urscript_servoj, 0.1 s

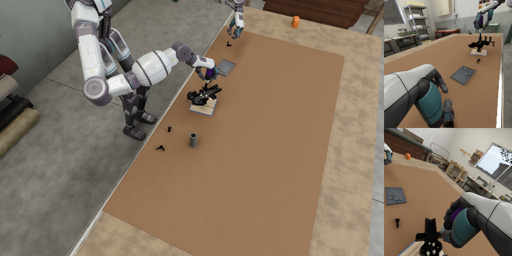R joints 68 49 -56 115 48 -62 31, 695 -120 987, 9 8 -99, 87 48 12, 25, tips 21 38 152, 33 83 154, 9 83 153. L joints 48 62 -36 78 111 -67 -40, 645 466 860, -26 -33 -91, -77 64 -1, 9, tips 25 -37 133, 26 -79 136, 8 -54 93. Torso joints 509. Base. Camera 1089 -1178 2033, -25 54 -80, 91 42 0
servoj([1.1940, 0.8606, -0.9722, 2.0153, 0.8423, -1.0857, 0.5344]) # right
rq_move(201) # right
set_thumb([0.021, 0.038, 0.152]) # right
set_index([0.033, 0.083, 0.154]) # right
set_middle([0.009, 0.083, 0.153]) # right
servoj([0.8436, 1.0907, -0.6255, 1.3560, 1.9300, -1.1671, -0.6927]) # left
rq_move(235) # left
set_thumb([0.025, -0.037, 0.133]) # left
set_index([0.026, -0.079, 0.136]) # left
set_middle([0.008, -0.054, 0.093]) # left
set_torso([0.509])
set_base([0.000, 0.000, 0.0000])

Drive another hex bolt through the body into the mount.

servoj([1.1945, 0.8606, -0.9724, 2.0157, 0.8419, -1.0874, 0.5347]) # right
rq_move(234) # right
set_thumb([0.023, 0.061, 0.144]) # right
set_index([0.031, 0.072, 0.151]) # right
set_middle([0.008, 0.071, 0.149]) # right
servoj([0.7669, 1.1837, -0.6198, 1.4491, 1.8496, -0.9961, -0.7750]) # left
set_index([0.025, -0.079, 0.136]) # left
set_middle([0.008, -0.054, 0.092]) # left
set_base([0.000, 0.000, -0.0001])
